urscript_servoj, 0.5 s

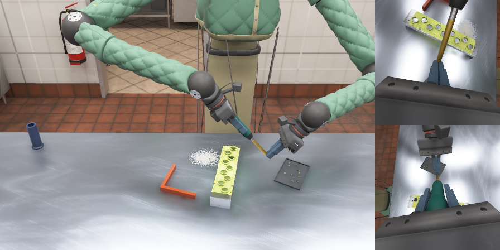R joints 68 48 -90 112 -87 44 -45, 680 -56 234, 1 66 -75, 99 11 11, 34. L joints 32 37 -52 105 73 -66 136, 681 55 119, 1 -61 -79, -100 0 0, 1. Torso joints 847. Base. Camera 1617 -223 877, -83 -1 -56, -1 100 0
servoj([1.1877, 0.8443, -1.5690, 1.9513, -1.5218, 0.7637, -0.7907]) # right
rq_move(175) # right
servoj([0.5612, 0.6507, -0.9135, 1.8244, 1.2656, -1.1598, 2.3686]) # left
rq_move(252) # left
set_torso([0.847])
set_base([0.000, 0.000, 0.0000])

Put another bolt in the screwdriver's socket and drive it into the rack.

servoj([1.1801, 0.8489, -1.5553, 1.9535, -1.5168, 0.7749, -1.0641]) # right
rq_move(255) # right
servoj([0.5606, 0.6498, -0.9126, 1.8242, 1.2689, -1.1584, 2.3664]) # left
rq_move(255) # left
set_base([0.000, 0.000, -0.0002])
